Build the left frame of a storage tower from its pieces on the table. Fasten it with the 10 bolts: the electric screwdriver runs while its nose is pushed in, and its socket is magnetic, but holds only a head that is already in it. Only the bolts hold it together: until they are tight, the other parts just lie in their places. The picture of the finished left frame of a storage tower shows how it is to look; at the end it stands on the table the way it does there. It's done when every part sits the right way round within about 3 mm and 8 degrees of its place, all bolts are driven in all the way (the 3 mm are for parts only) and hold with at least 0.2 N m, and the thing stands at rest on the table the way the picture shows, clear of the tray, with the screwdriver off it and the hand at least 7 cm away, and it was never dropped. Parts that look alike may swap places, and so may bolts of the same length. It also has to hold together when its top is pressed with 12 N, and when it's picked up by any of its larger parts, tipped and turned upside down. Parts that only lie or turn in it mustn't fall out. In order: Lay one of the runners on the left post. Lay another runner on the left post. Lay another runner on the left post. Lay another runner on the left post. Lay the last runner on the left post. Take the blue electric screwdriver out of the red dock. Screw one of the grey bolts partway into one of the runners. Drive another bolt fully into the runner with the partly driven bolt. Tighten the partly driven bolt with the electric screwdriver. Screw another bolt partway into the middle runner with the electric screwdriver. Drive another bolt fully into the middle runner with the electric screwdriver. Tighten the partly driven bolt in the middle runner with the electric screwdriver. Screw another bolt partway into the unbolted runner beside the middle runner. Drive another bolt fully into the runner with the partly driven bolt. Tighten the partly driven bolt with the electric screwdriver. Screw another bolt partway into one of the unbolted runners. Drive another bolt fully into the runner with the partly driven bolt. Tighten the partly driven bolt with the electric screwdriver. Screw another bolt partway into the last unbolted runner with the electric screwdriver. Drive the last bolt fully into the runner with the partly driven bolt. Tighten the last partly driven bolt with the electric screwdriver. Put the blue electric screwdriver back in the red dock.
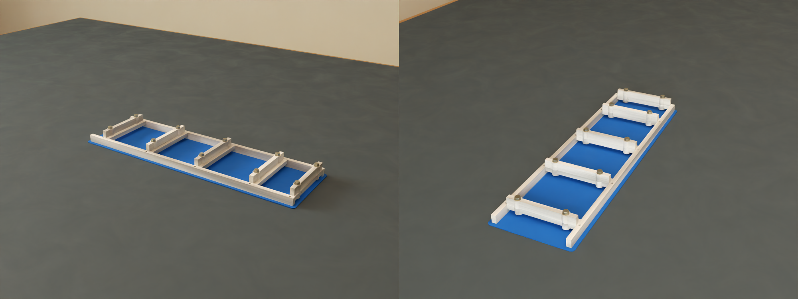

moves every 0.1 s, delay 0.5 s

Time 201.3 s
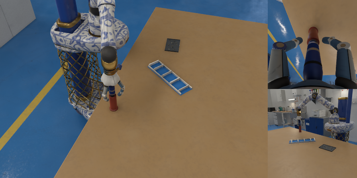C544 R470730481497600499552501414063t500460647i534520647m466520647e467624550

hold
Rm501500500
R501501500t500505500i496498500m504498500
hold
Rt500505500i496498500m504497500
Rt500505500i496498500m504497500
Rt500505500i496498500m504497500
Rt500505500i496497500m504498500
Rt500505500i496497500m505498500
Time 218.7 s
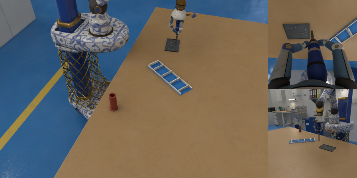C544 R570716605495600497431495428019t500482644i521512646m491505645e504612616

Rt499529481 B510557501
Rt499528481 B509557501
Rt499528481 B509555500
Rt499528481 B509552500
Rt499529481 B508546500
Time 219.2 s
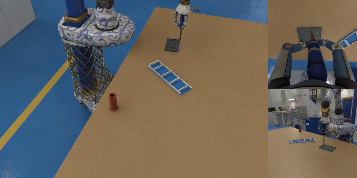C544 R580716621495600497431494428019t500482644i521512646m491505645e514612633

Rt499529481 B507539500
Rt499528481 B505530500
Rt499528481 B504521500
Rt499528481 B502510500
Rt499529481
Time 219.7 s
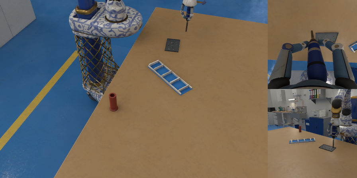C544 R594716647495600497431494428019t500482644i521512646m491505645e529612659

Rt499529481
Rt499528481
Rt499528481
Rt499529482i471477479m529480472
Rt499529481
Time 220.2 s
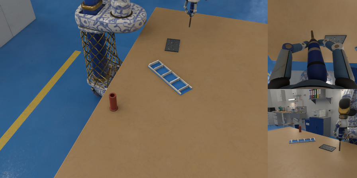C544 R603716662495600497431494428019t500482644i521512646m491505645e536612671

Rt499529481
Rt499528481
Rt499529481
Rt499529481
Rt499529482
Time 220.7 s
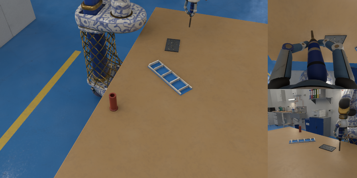C544 R603716661495600497431494428019t500482644i521512646m491505645e536612671

Rt499529482
Rt499529481
Rt499529481
Rt499529481
Rt499529481
Rt499529481
Rt499529481
Rt499529481
Rt499529481
Rt499529481
Rt499529481
Rt499529481
R499499499t499529481
R497500497500499500500t499529481
R494500494500496500500t499529481
R491500491501490500500t499529481
R489500488501484500500t499529481
R489501486501478500500t499529481
R490501487502472500500t499529481
R491501487502469500500t499529481
R491501487502468500500t499529481
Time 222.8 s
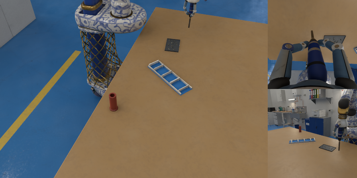C544 R601716660495600497434495425019t500482644i521512646m491505645e535612670

R492500489501468500500t499529481
R492500490501469500500t499529481
R494500490501469499500t499529481
R494500489502468499500t499529481
R494499490501468499500t499529481
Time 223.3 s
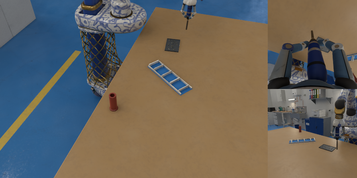C544 R596717653497600498475497403019t500482644i521512646m491505645e531609665

R494499490501468499500t499529481
R494500491501468500500t499529481
R494500491501468500500t499529481
R494500492501468499500t499529481
R493500492500468499500t499529481
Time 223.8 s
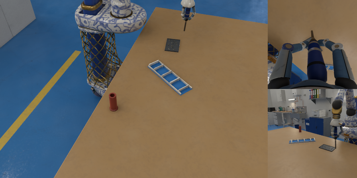C544 R592718648499600499531500405019t500482644i521512646m491505645e528607658

R494500492500468499500t499529481
R494500492500468499500t499529481
R494500492500468498500t499529481e492500485
R494500493500468498500t499529481
R494500494500468499500t499529481
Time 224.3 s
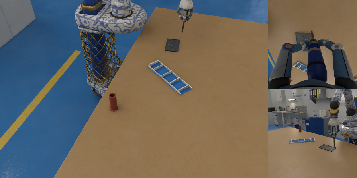C544 R588718643501600501578500438018t500482644i521512646m491505645e525606653

R493500495500468499500t499529481
R493500495500469498500t499529481
R493501494500469498500t499529481
R492502494499470499500t499529481
R493504495499473499500t499529481
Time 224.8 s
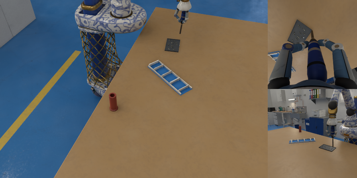C544 R585719639503600501600497491018t500482644i521512646m491505645e520606646

R494508496500480499500t499529481m529480473
R494513497500487499500t499529481
R496515497500493499500t499529481
R497514497t499529481
R498511498t499529481
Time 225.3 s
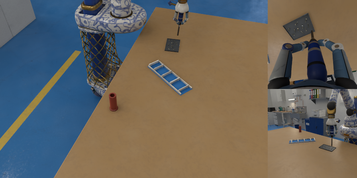C544 R582720637505600503591494541018t500482644i521512646m491505645e517606641

R499506499t499529481
Rt499529481
Rt499529481
R500499500t499529481
Rt499529481
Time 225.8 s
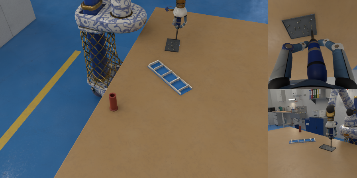C544 R579727635506600504580493560018t500482644i521512646m491505645e517608637

Rt499529481
Rt499529481
Rt499529481
Rt499529481
Rt499529481
Rt499529481
Rt499529481
Rt499529481m528480473
Rt499529480
Rt499529481
Rt499529481
Rt499529481
Rt499529480
Rt499529480
Rt499529480
Rt499529480
Rt499529480
Rt499529480
Rt499529480
Rt499529480
Rt499529480
Rt499529480
Rt499529480
Rt499529480
Rt499529480
Rt499529480
R499496500t499529480
R499491501t499529480
R499486501500499500500t499529480
R500482499t499529480
R500482499t499529480
R500485500t499529480
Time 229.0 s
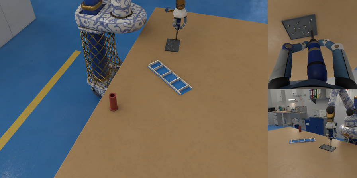C544 R579728635506600504580493560018t500483644i521512646m491505645e518609637

R499491501t499529480
R500496500t499529480
Rt499529480
Rt499529480
Rt499529480
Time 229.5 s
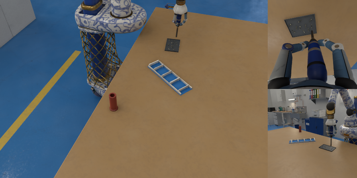C544 R579720635506600504579493560018t500483644i521512646m491505645e514606639

Rt499529480
Rt499529480 B504506500
Rt499529480 B511516500
Rt499529480 B517525499
Rt499529481 B516524499
Rt499529480 B510514500
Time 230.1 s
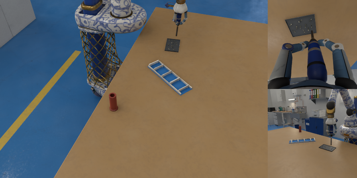C544 R579719635506600504579493560018t500483644i521512646m491505645e513605639

Rt499529480i471477478
Rt499529480
Rt499529481m528481474
Rt499529481
Rt499529481
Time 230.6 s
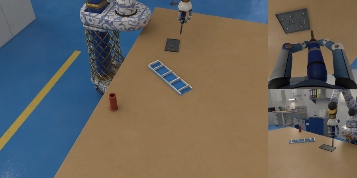C544 R588719641506600504579493560018t500483644i521512646m491505645e521605645

Rt499529480
Rt499529480
Rt499529481
Rt499529480
Rt499529480
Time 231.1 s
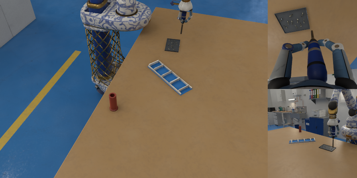C544 R588719641506600504579493560018t500483644i521512646m491505645e523605646

Rt499529480
Rt499529480
Rt499529480
Rt499529480
Rt499529480
Rt499529480
Rt499529480
Rt499529480
Rt499529480
Rt499529480
Rt499529480
Rt499529480
Rt499529480
Rt499529480
Rt499529480
R498499498500499500500t499529480
R496499496500498500500t499529480
R493499492500494500500t499529480
R490499488500488500500t499529480
R487499484499481501500t499529480
R485499483499474501500t499529480
R485499483499470501500t499529480
R485498483500469500500t499529480
R485499483500469500500t499529480
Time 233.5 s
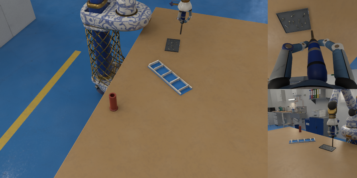C544 R587719639506600504577493564018t500483644i521512646m491505645e521605645

R484500483500468500500t499529480
R484500484500468501500t499529480
R484500484500468501500t499529480
R484500483500470500500t499529480i470476478
R485502484501472500500t499529480
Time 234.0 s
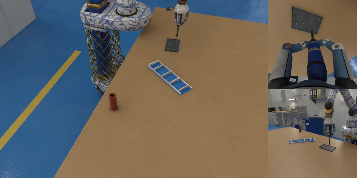C544 R580719632503600505546494589018t500483644i521512646m491505645e515605640

R487506486501477500500t499529480
R490510489500483500500t499529480
R493513493500490500500t499529480
R496514496t499529480
R498513497500499500500t499529480
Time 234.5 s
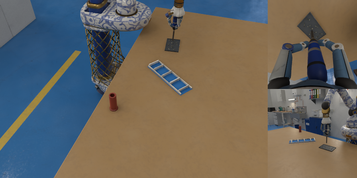C544 R571719622500600506485494599018t500483644i521512646m491505645e508607633

R499509498t499529480
R499504500t499529480
R499501500t499529480
Rt499529480
Rt499529480
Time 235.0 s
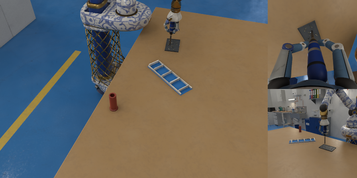C544 R566725618498600507459493591018t500483644i521512646m491505645e506611627

Rt499529480m528481475
Rt499529480
Rt499529480
Rt499529481
Rt499529480
Rt499529480
Rt499529480
Rt499529480
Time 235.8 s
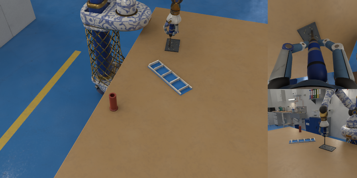C544 R566728617498600507459493591018t500483644i521512646m491505645e507612625

Rt499529480
Rt499529480
Rt499529480
Rt499529480
Rt499529480
Rt499529480
Rt499529480
Rt499529480
Rt499529480
Rt499529480
Rt499529480
Rt499529480
Rt499529480
Rt499529480
Rt499529480
Rt499529480
Rt499529480i470476477
Rt499529480
Rt499529480
R499499499t499529480
R498499497t499529480
R497501496t499529480
R497502496t499529480
R498503497t499529480
R499502499t499529480
R500501500t499529480m528482475
Rt499529480
Rt499529480
Rt499529480
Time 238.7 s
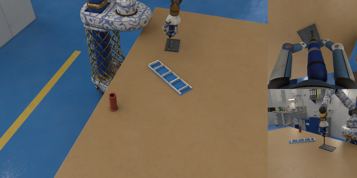C544 R565728616498600507459493591018t500483644i521512646m491505645e506612625

Rt499529480
Rt499529480
R500500500t499529480
Rt499529480
R500500500t499529480
R500500501t499529480
R499501501t499529480
Rt499529480
R500499500t499529480
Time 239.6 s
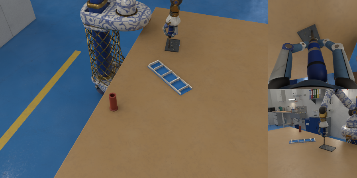C544 R565729615498600507459493591018t500483644i521512646m491505645e507613624

Rt499529480
Rt499529480
Rt499529480
Rt499529480
Rt499529480
Rt499529480
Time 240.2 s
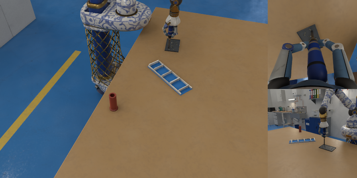C544 R564730616499600507459493591018t500483644i521512646m491505645e507613624

Rt499529480
R500499499500503500500t499529480
R500500499500507500500t499529480
R500500499500513500500t499529480
R499500499500517500500t499529480
R499500499500519500500t499529480
R499500499500519500500t499529480
R500501499500519500500t499529480
R500500499500519500500t499529480
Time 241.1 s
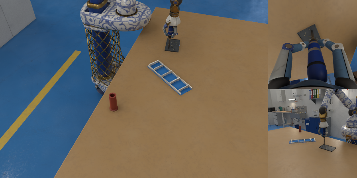C544 R565730615499600507466493594018t500483644i521512646m491505645e507613624

R499500498500519500500t499529481
R499500498500519500500t499529481
R499500499500519500500t499529481
R500500499500519500500t499529480
R499500498500519501500t499529480
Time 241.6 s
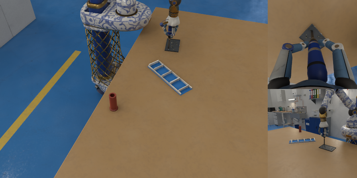C544 R564730615501600507499493600018t500483644i521512646m491505645e508611627

R499500499500519501500t499529481
R499500499500519500500t499529481
R499500499500518500500t499529481m527482476
R498500499500518500500t499529480
R498500498500518500500t499529480
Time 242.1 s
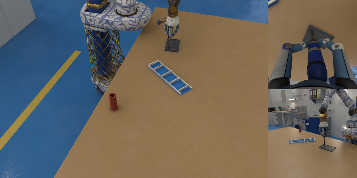C544 R564730614504600506533493594018t500483644i521512646m491505645e509609630

R499500499500516500500t499529480
R499500499500512500500t499529480
Rt499529481
R500500500500502500500t499529481
Rt499529480
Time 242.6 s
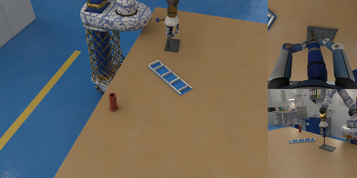C544 R563730613505600505563493578018t500483644i521512646m491505645e511608633

Rt499529480
Rt499529480i469476476e504499504
Rt499529480
R500500500t499529480
Rt499529481
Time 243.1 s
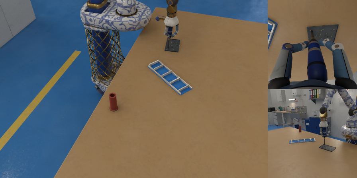C544 R563730613505600504573493568018t500483644i521512646m491505645e511607634

Rt499529480
Rt499529480
Rt499529480
Rt499529480
Rt499529480
Rt499529480
Rt499529480
Rt499529480
Rt499529480
Rt499529480
Rt499529480
Rt499529480
Rt499529480
R500500500500502500500t499529480
R500500499500505500500t499529480
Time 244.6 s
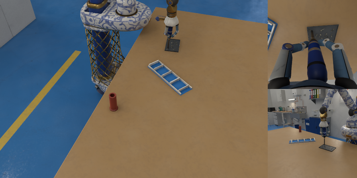C544 R563730613505600504573493568018t500483644i521512646m491505645e512606635

R499500498500510500500t499529480
R498500498500515500500t499529480
R497500497500516500500t499529480
R497500497500514500500t499529480
R497500497500510500500t499529480
R497499498t499529480
R497500498t499529480
Rt499529480
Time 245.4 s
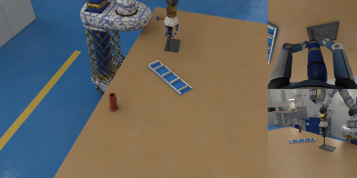C544 R562730613506600504580493560018t500483644i521512646m491505645e513606636

Rt499529480
Rt499529480
Rt499529480
Rt499529480
R500499500t499529480
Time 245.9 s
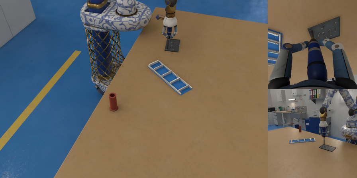C544 R561730611506600503589493545018t500483644i521512646m491505645e513606637

R500498500t499529480
R501496500499500501500t499529480
R502494501498498502500t499529480
R506494504497495504500t499529480
R509496507496491508500t499529480
R514498509494488512500t499529480
R518501511493485515500t499529480
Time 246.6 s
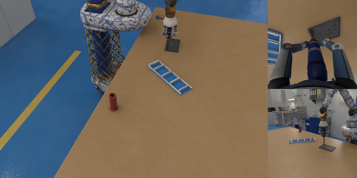C544 R561730611506600502589493545018t500483644i521512646m491505645e513605637

R519503513493483517500t499529480
R518505513493483518500t499529480
R518507513494483518500t499529480
R518508513495483519500t499529480
R517510512497484520500t499529480
